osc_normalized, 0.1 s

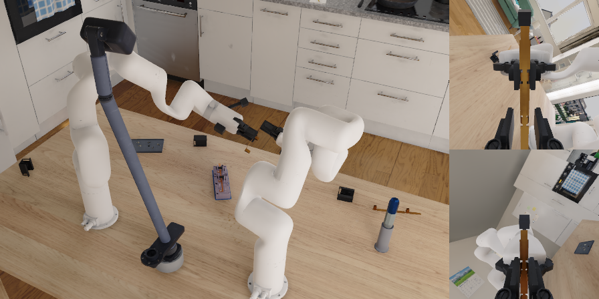R 495 -132 274, 0 94 34, 50 30 -81, 10. L 447 -81 262, 0 -94 -34, -50 -30 81, 26. Camera -847 -647 1240, 71 37 -60, 46 -89 0

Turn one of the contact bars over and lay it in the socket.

[0.000, 0.000, 0.000, 0.000, 0.000, 0.000, 0.99, -0.004, -0.001, -0.003, 0.000, 0.000, 0.000, 0.99]
